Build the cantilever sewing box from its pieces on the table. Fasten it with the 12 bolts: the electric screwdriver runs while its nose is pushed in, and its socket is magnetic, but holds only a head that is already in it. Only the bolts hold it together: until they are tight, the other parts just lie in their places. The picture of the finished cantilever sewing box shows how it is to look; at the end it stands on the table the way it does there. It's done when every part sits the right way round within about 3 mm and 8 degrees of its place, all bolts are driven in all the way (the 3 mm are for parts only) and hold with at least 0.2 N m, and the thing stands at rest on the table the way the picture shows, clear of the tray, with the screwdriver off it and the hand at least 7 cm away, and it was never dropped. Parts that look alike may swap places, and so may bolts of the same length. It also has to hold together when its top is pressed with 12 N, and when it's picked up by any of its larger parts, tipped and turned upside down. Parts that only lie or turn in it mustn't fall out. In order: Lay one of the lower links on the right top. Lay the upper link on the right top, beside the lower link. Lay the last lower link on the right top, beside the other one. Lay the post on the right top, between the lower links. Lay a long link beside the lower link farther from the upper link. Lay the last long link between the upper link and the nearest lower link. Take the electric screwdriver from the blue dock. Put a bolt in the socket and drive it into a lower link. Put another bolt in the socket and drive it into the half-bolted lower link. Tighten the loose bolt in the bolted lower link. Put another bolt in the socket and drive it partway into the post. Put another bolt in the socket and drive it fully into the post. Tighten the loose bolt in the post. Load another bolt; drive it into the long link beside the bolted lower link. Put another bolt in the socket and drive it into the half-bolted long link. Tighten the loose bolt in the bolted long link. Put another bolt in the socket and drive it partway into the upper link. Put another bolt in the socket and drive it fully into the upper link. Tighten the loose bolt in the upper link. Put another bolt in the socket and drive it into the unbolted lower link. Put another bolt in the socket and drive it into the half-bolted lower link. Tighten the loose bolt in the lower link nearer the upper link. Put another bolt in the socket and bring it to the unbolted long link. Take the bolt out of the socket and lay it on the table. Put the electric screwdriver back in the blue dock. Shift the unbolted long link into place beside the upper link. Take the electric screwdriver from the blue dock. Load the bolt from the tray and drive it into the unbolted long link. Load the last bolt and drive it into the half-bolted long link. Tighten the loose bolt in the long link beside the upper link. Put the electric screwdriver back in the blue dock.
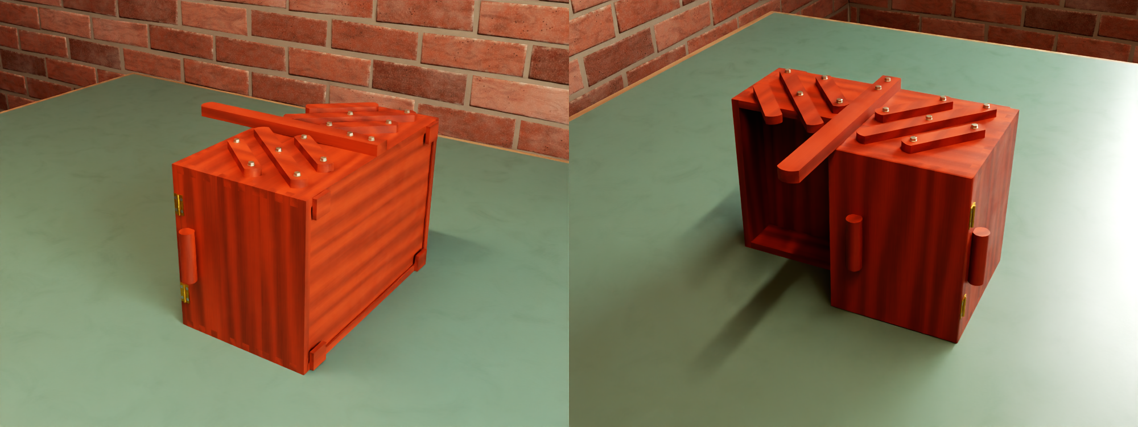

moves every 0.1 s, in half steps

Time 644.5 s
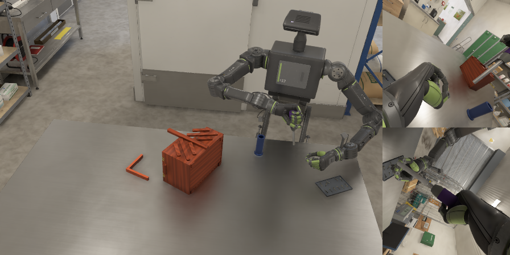C537 R621754599539518410592497539000t535563603i519535571m506534570r491531565l479538555e534756689 L640806605412525541542499591000t516458605i520449607m506455562r490457556l478458551e742791665

R443472544499500506500 L519484479481530474500
R445474543499500506500 L517486480481528474500
R443470542501500507500 L518484478480526473500
R445470540499500508500i502509486 L517484480479524471500
R445472543499500508500 L516484479478520467500
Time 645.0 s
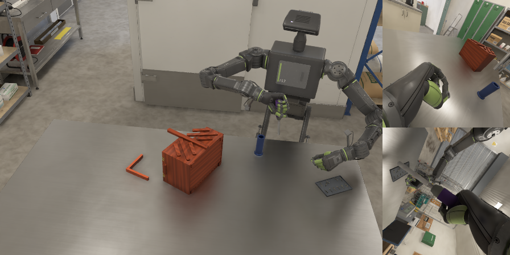C537 R606747610538520409592504539000t535563603i520535571m506534570r491531565l479538555e523751702 L646803599434553553564502577000t516458605i520449607m506455562r490457556l478458551e738782652

R446472542499500506500 L515486480476510465500
R445470540499500506500m499509488 L513486479476502465500
R443472542501500507500 L510486481476492465500
R443472542501498507500 L507488484478484467500
R445472540499500506500 L506490485479478471500
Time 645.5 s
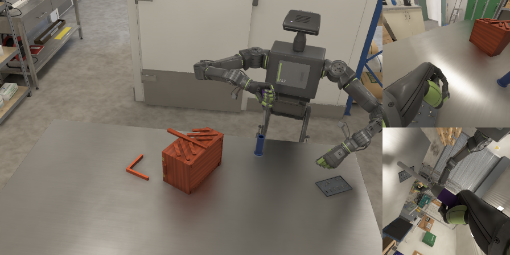C537 R593741620537521409592509539000t536563603i520535571m505534570r491531565l479538555e516748715 L650802593454579541564497577000t516458605i520449607m506455562r490457556l478458551e739772647

R445472540499500508500m500509488 L503494485479476471500
R443472542499500508500 L503496485479474471500
R448472541499500506500 L503504487480476475500
R454476538499500506500l501499499 L501516492485482482500
R463478531499500506500 L501526494490488488500
